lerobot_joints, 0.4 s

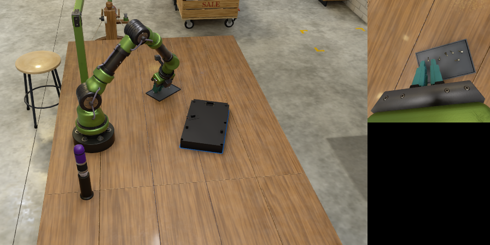R joints -12 36 25 108 9 47 59, 290 303 798, -26 39 -88, 83 56 1, 14. Camera 143 -1389 1902, 13 78 -61, 99 -14 3
{"j1.pos": -12.4, "j2.pos": 36.4, "j3.pos": 24.5, "j4.pos": 108.1, "j5.pos": 9.4, "j6.pos": 47.1, "j7.pos": 59.5, "grip.pos": 15}

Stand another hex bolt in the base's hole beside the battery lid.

{"j1.pos": -15.5, "j2.pos": 37.9, "j3.pos": 24.6, "j4.pos": 108.6, "j5.pos": 11.0, "j6.pos": 43.3, "j7.pos": 62.2, "grip.pos": 15}
